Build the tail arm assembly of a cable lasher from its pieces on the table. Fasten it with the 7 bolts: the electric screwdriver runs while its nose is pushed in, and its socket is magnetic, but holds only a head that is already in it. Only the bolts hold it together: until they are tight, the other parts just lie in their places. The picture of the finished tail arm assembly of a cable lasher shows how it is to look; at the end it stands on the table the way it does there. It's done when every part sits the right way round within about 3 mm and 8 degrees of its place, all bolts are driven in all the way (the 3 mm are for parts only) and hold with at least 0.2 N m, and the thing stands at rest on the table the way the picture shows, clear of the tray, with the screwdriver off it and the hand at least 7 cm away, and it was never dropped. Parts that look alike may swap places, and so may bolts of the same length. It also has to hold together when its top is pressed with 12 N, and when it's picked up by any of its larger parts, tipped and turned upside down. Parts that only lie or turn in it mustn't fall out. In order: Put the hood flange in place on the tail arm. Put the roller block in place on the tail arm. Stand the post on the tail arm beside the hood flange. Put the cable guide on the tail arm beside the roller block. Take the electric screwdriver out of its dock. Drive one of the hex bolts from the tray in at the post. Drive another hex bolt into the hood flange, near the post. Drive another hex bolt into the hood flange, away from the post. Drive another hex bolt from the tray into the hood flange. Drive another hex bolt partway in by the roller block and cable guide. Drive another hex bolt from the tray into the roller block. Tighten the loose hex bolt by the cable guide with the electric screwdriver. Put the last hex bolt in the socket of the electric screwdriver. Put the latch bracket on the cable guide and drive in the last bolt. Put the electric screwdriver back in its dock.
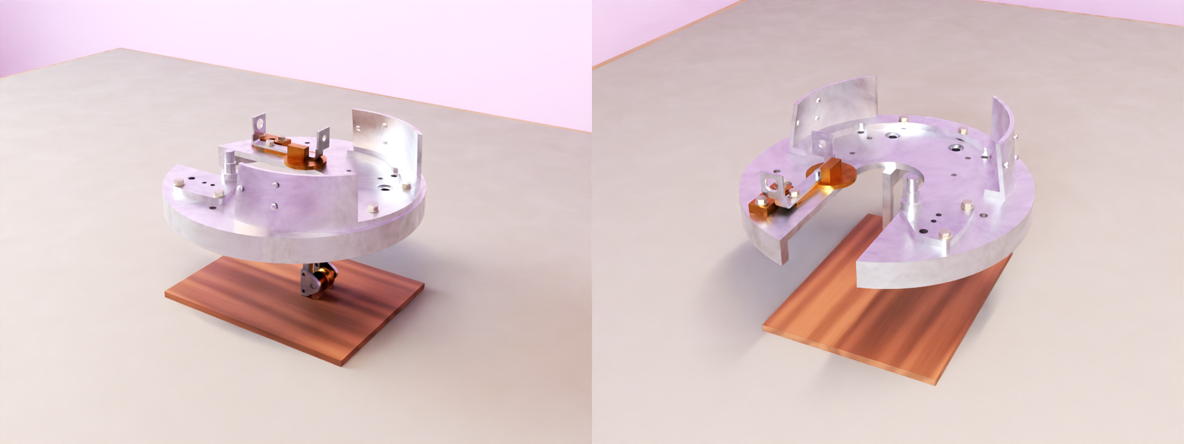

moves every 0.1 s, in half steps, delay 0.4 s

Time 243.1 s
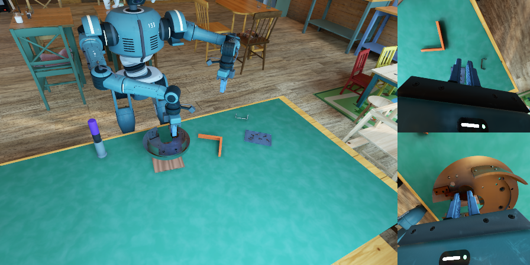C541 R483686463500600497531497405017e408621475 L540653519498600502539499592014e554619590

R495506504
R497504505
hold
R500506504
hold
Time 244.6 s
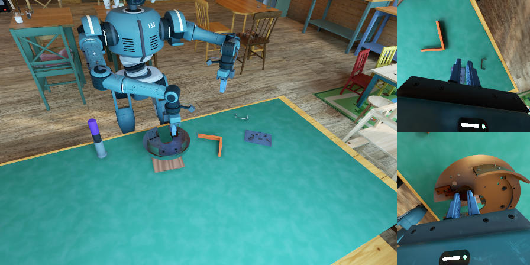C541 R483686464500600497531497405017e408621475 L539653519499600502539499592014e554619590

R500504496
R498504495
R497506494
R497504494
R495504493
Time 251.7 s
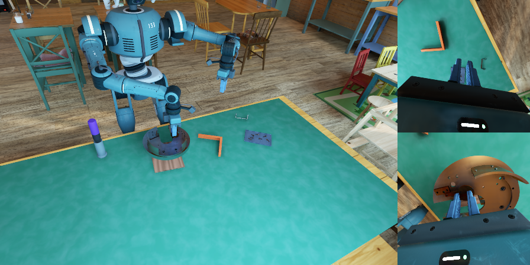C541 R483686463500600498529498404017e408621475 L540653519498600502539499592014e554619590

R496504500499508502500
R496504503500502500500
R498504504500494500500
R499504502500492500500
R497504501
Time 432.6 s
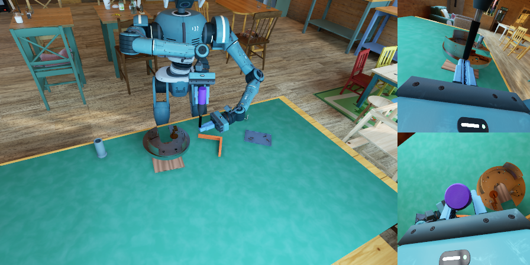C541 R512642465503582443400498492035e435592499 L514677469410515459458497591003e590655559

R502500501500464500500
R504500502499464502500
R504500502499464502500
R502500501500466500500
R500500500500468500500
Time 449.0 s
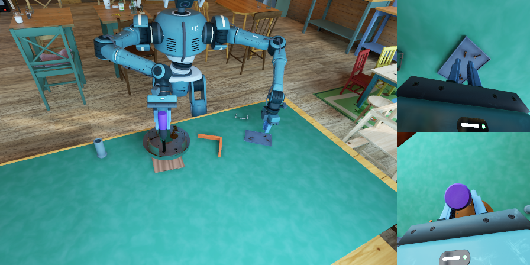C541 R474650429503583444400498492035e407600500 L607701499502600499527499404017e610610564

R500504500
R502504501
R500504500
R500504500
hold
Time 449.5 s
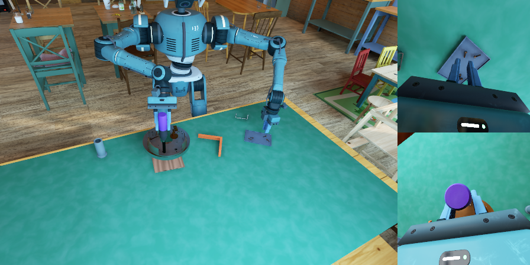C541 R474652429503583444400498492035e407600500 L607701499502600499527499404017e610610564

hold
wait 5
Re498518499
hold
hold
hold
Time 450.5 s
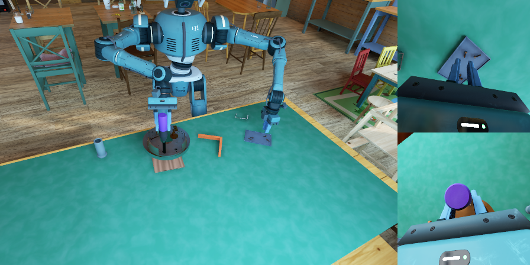C541 R474652429503583444400497492035e408601499 L607701500502600499527499404017e610610564

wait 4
R500506500
R500508500
hold
R500508500
hold
hold
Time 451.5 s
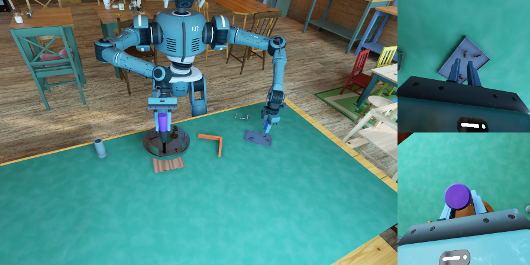C541 R474652429503583444400497492035e407603499 L607701500502600499527499404017e610610564

R498508499
hold
hold
R500508500
hold
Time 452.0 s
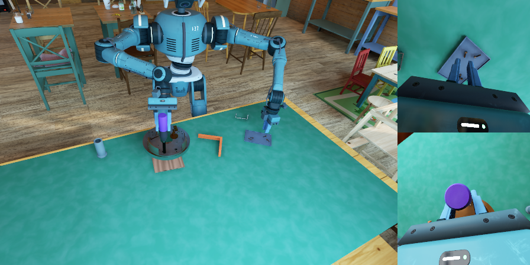C541 R474653429502582443400497492035e407603499 L607701500502600499527499404017e610610564

hold
hold
R500508500
R500510500
hold
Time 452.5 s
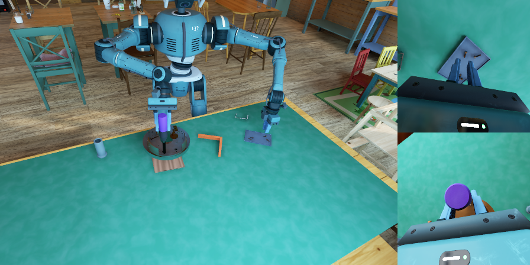C541 R474653429503582443400498492035e407603499 L607701500502600499527499404017e610610564

hold
hold
hold
R498510499
hold
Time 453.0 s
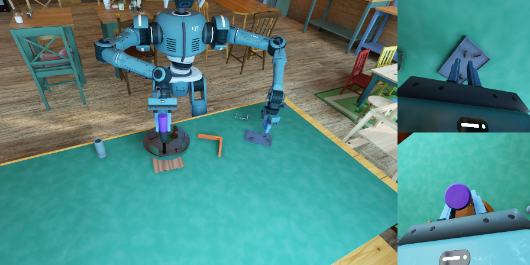C541 R474653429503582443400498492035e407603499 L607701500502600499527499404017e610610564

hold
hold
hold
hold
R500510500
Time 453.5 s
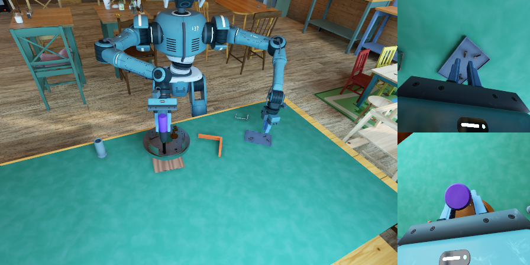C541 R474653429503582443400498492035e407603499 L607701500502600499527499404017e610610564

hold
hold
hold
hold
hold
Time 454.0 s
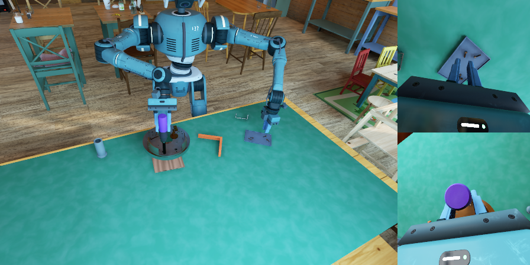C541 R474654429503582443400498492035e407603499 L607701500502600499527499404017e610610564

R500510500
hold
hold
hold
hold
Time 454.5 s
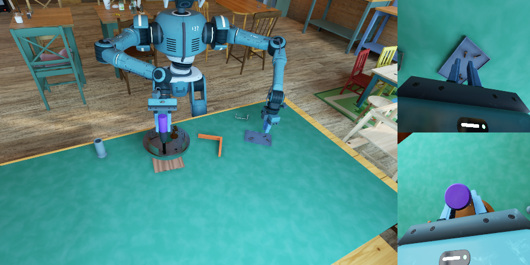C541 R474654429503582443400498492035e407603499 L607701500502600499527499404017e610610564

R498510499
hold
hold
hold
hold
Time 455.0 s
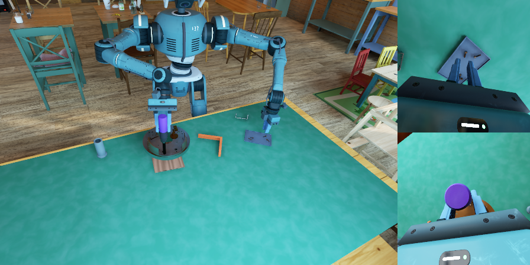C541 R474654429503582443400498492035e407604499 L607701500502600499527499404017e610610564

R500510500
hold
hold
L500502500500500500492
L498508499
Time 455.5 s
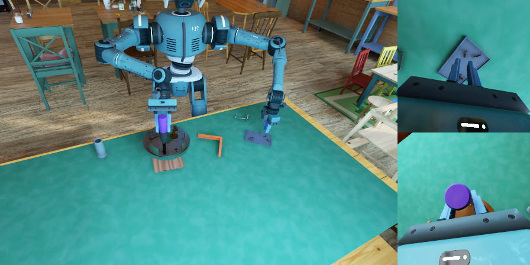C541 R474654429503582443400498492035e407604499 L607701500502600499527499404017e610610564

L499516497
L501524498
L501530498
L502534496
L502532496
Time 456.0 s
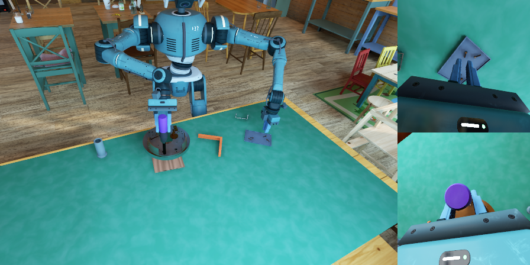C541 R474654429503582443400498492035e407604499 L607702500502600499527499404009e610611564

L502526496
L501520498
L500512500
L499506502
hold
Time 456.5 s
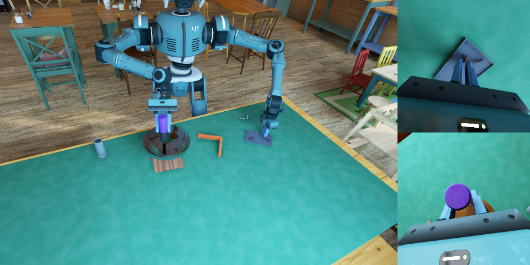C541 R474654429503582443400498492035e407604499 L607709499502600499527499404009e609614561

hold
R499510497
hold
hold
R500510500
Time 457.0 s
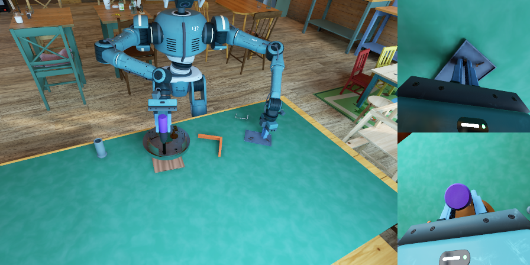C541 R474654429503582443400498492035e407604499 L607712499502600499527498404009e608616561

hold
hold
L498502499500500500492
hold
hold
L501502498
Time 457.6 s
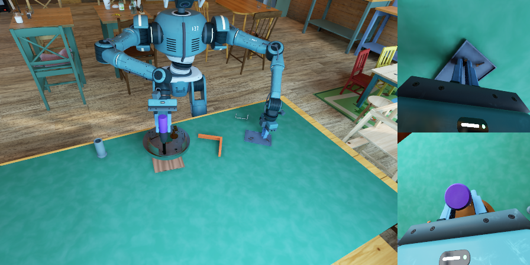C541 R474654429503582443400497492035e407604499 L607712499502600499527499404009e608616561

hold
hold
hold
hold
hold
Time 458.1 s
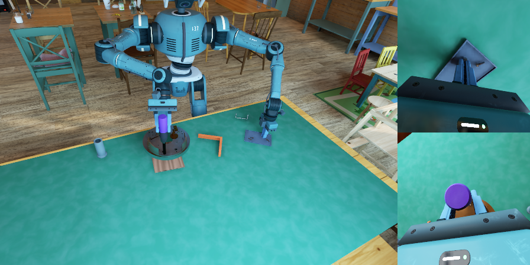C541 R474654429503582443400497492035e407604499 L607712499502600499527499404003e608616561

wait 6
L500498500
L501492498
L497484496
L491472495499506502500
L482466495496516507500
L466466491492532514500e508484514
L452472487489544517500
L443478483485554519500
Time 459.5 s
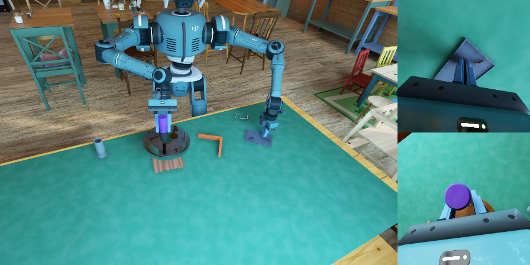C541 R474655429503582443400497492035e407604499 L607710499502600499527498404003e609615561

L440480481479558522500
L438484480477560522500
L435486481473560520500
L432486479470558518500
L434484480468556517500
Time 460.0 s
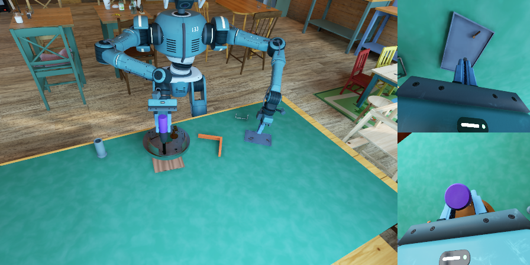C541 R474654429503582443400498492035e407604499 L596702495486599491491489401003e611612564

L436480479464556517500
L438478480462556516500
L440480481458554514500
L438480480457552513500
L436480479456548510500
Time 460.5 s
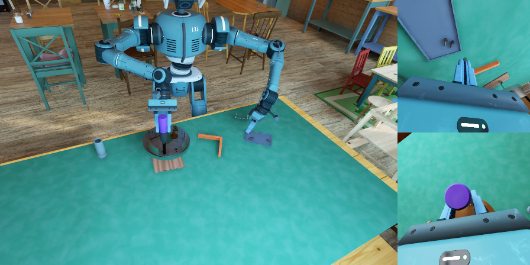C541 R474654429503582443400497492035e407604499 L578697489462590479447460425003e611616567

L436478476451546510500
L437478477450546509500
L436480479448544508500e489526494
L436480479446540507500
L436478479443538505500
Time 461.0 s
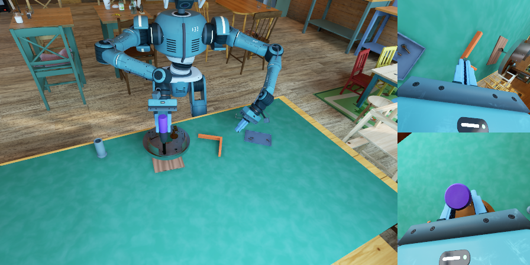C541 R474654429503582443400497492035e407604499 L562691484441575469429434476003e611622567

L437478482441536504500
L439476482438532505500
L442478482438528505500
L443478480437526502500
L443478480437524502500
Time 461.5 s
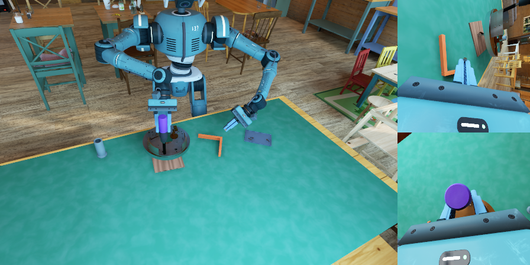C541 R474655429503582443400498492035e407604499 L545685479424554463435434537003e608630566

L443480480437520502500
L443482480440516501500
L443484480449512502500
L445490479465508501500
L452496480479504500500
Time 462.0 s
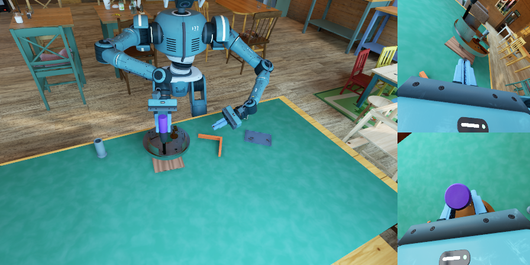C541 R474654429503582443400497492035e407604499 L529679475413529459451467581003e602643565

L466502483
L481506489
L492504493
hold
hold
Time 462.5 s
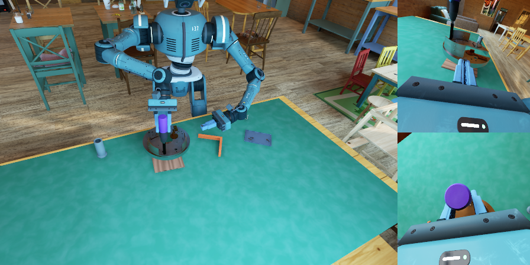C541 R474654429503582443400498492035e407604499 L515676470410515459458497591003e591655561

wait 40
R500506500
R500500500
R500488500
R499472502
R500442504
R502416508
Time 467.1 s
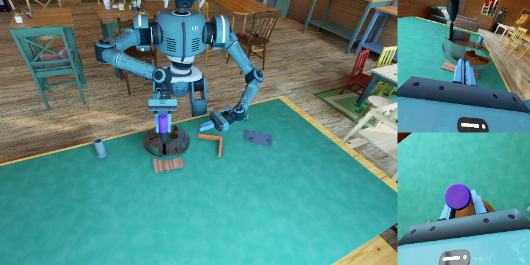C541 R474654429503582443400497492035e407604499 L514677469410515459458497591003e589655560

R515422518
R531436526
R548458545
R561478559
R571494566
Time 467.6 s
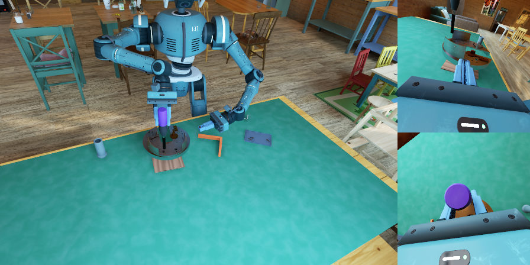C541 R474644430503583444400498492035e407599500 L514677469410515459458497591003e589655560

R575498566
R575498566
R574496565
R572498564
R571502566
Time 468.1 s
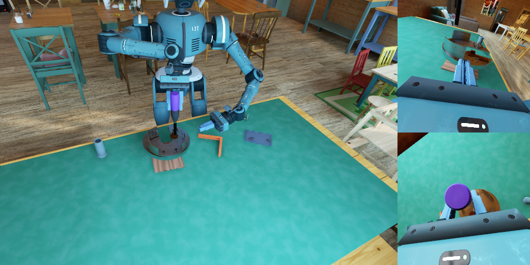C541 R487635442503583444400497492035e414593499 L514677469410515459458497591003e589655560

R559508555
R542512539
R522516521 L500500500
R510514508
R502508501
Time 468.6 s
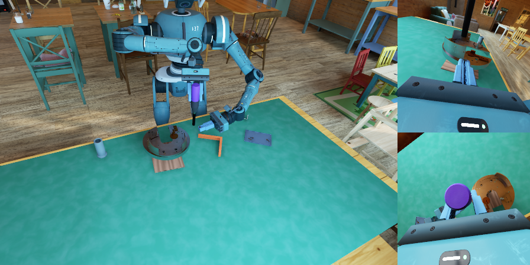C541 R506635460502583444400497492035e430591499 L514677469410515459458497591003e589655560

hold
hold
hold
hold
hold
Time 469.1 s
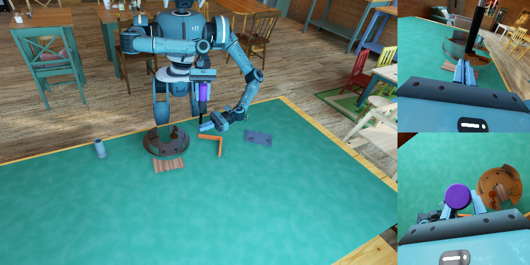C541 R513638465503583444400498492035e436592499 L514677469410515459458497591003e589655560

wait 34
R500502500
R498510499
R496516498
R496516498
R498510499
R500504500
hold
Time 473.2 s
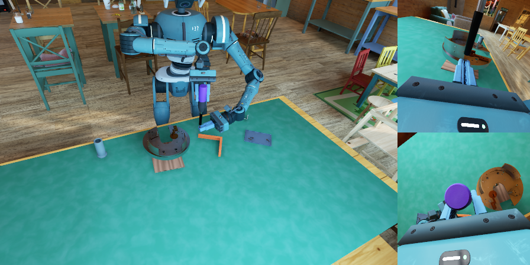C541 R512640465503583444400497492035e435592499 L514677469410515459458497591003e589655560

hold
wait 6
R502502501
R502504501
R499506502
R499506502
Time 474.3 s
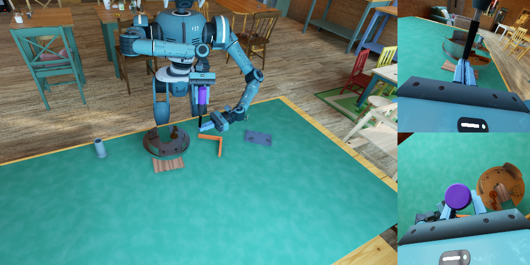C541 R512642464503583444400498492035e435594498 L514677469410515459458497591003e589655560

R502502505
hold
R501500503
R496502500
R492502498
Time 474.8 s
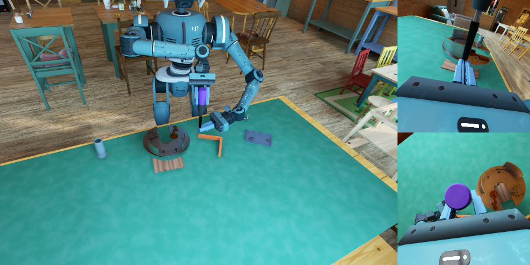C541 R512643465503582444400498492035e435594498 L514678469410515459458497591003e589655560

R495500497 L500496500
R500500500
R504500500
R506502501
R504500502
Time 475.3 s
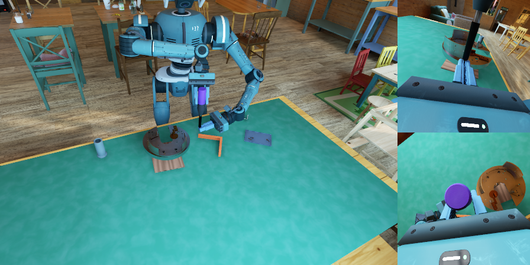C541 R512643465503583444400499492035e435594498 L514677469410515459458497591003e589655560

R500500500
R496500498
R495500497
R495500497
R499498497
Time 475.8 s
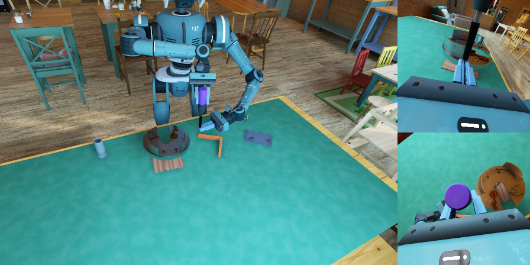C541 R512643465502582443400497492035e436594499 L514677469410515459458497591003e590655560

R504500500
R506500501
R506500501
R501498498
R499498497
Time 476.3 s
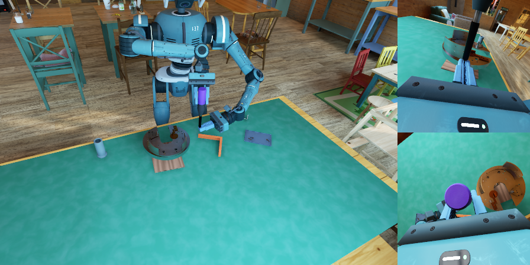C541 R512642464503583444400498492035e435594498 L514677469410515459458497591003e590655559

hold
R499500497
hold
hold
hold
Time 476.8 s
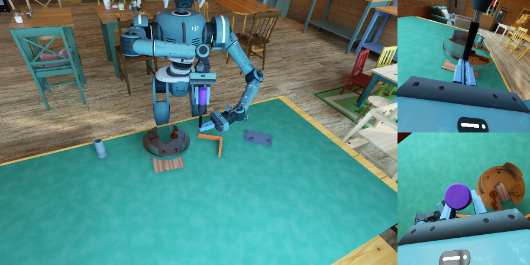C541 R513642464502583444400497492035e436594499 L514677469410515459458497591003e590655560

hold
Re500482504
hold
hold
hold
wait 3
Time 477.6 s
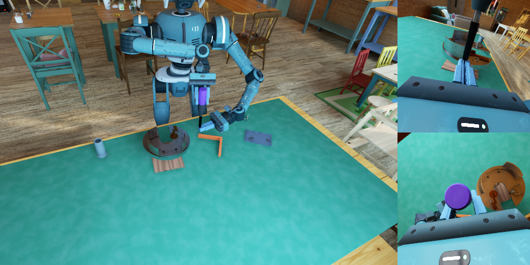C541 R512643464502583445400497492035e436592499 L514677469410515459458497591003e590656560

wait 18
R500500500
R499500502
R498500504498496499500
R501500503498484499500
R501500503498472499500
R504500502500466500500
R504500502500464500500
R504502502500464500500
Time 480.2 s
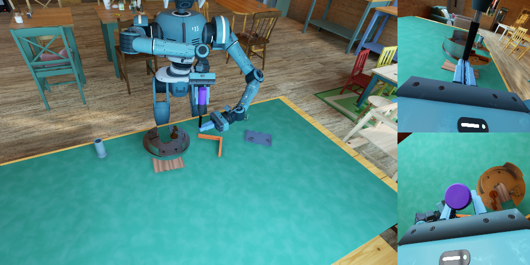C541 R512643465504583444401498489035e435592499 L514677469410515459458497591003e590656560

R504498502500464500500
R504498502500464500500
R502500501500468500500
R502500501500480500500
hold
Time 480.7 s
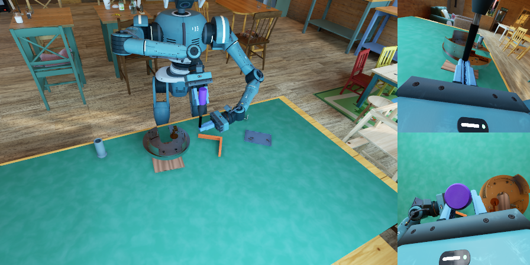C541 R513643465521583448409498459035e427593498 L514677469410515459458497591003e590656560

hold
hold
hold
hold
hold
